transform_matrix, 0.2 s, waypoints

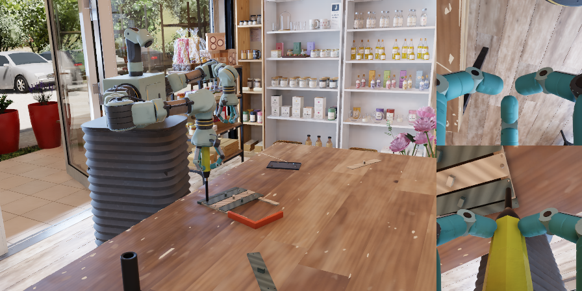R 441 -350 142, -2 2 -100, -97 -25 2, 25, tips 0 -22 132, 19 7 132, -16 12 132. L 369 295 173, 0 0 -100, -88 -47 0, 15, tips 0 15 132, 13 -8 133, -14 -8 133. Base. Camera 879 -1700 592, -27 93 -25, 96 27 -3
right matrix: 0.247 -0.969 -0.024 0.441 -0.969 -0.248 0.018 -0.350 -0.023 0.019 -1.000 0.142; gripper: 0.025; thumb: 0.000 -0.022 0.132; index: 0.019 0.007 0.132; middle: -0.016 0.012 0.132
left matrix: 0.468 -0.884 0.004 0.369 -0.884 -0.468 -0.004 0.295 0.005 -0.002 -1.000 0.173; gripper: 0.015; thumb: 0.000 0.015 0.132; index: 0.013 -0.008 0.133; middle: -0.014 -0.008 0.133
base: 0.000 0.000 0.000

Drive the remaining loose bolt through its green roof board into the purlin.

right matrix: 0.247 -0.969 -0.024 0.441 -0.969 -0.248 0.016 -0.349 -0.021 0.019 -1.000 0.143; gripper: 0.011; thumb: 0.000 -0.011 0.126; index: 0.007 -0.002 0.123; middle: -0.005 0.003 0.122
left matrix: 0.468 -0.884 0.004 0.369 -0.884 -0.468 -0.005 0.295 0.006 -0.001 -1.000 0.173
